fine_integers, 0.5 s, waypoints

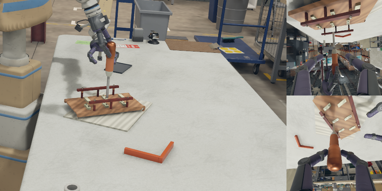R 501 -178 250, 44 9 -90, -14 99 3, 29, tips 0 -23 145, 0 23 145. L 444 -68 175, 46 -83 -31, 88 48 0, 60, tips 0 39 146, 0 -38 147. Base. Camera 1030 -1779 739, -22 91 -36, 96 27 9
50135,-17809,24984,-1749,26782,840,2891,0,-2282,14494,0,2269,14545,44430,-6801,17459,10004,16820,-7180,5967,0,3856,14632,0,-3771,14692,0,0,0

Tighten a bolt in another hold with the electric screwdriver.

50175,-17702,24097,-1764,26792,832,1397,0,-20,13510,0,-1030,12949,44456,-6812,17477,10019,16809,-7207,6017,0,3879,14634,0,-3806,14696,-9,12,0
